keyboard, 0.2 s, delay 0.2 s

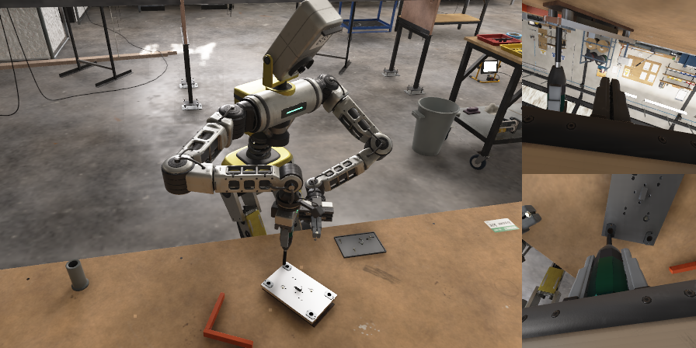R 90 779 815, 1 100 -1, -30 0 -95, 35. L 193 834 895, -7 11 -99, 100 0 -7, 2. Base. Camera 925, 1 57 82, 100 -2 0

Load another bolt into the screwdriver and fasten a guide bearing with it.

R> r5 x10 L> x2
